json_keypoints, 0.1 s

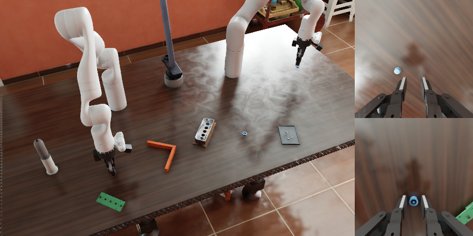R 471 -447 31, 0 0 -100, 99 -11 0, 30. L 192 651 81, 0 -1 -100, 69 -72 1, 30. Camera 1359 -446 1132, -68 23 -70, 36 93 -4
{"right": {"points": [470.4, -447.9, 151.3, 445.6, -444.7, 31.3, 495.5, -450.3, 31.3]}, "left": {"points": [191.9, 652.0, 200.6, 209.5, 632.8, 80.8, 174.9, 669.0, 80.4]}}

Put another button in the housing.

{"right": {"points": [470.3, -448.0, 151.5, 445.5, -444.8, 31.5, 495.4, -450.3, 31.5]}, "left": {"points": [165.7, 679.3, 195.6, 184.1, 662.3, 75.6, 146.5, 695.4, 75.6]}}
